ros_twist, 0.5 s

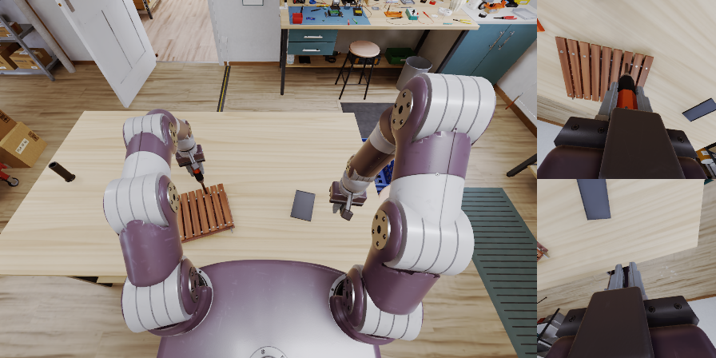R 351 -221 1054, -1 1 -100, -11 -99 -1, 12. L 544 305 978, -2 0 -100, 34 -94 -1, 31. Base. Camera 15 2 1731, 55 1 -83, 2 -100 0

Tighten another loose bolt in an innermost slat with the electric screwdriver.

right_twist: {linear: {x: 0.000, y: 0.000, z: 0.000}, angular: {x: 0.00, y: 0.00, z: 0.00}}
right_gripper: {position: 0.012}
left_twist: {linear: {x: -0.005, y: -0.001, z: 0.000}, angular: {x: 0.00, y: 0.00, z: 0.00}}
left_gripper: {position: 0.000}
cmd_vel: {linear: {x: 0.000, y: 0.000}, angular: {z: 0.000}}
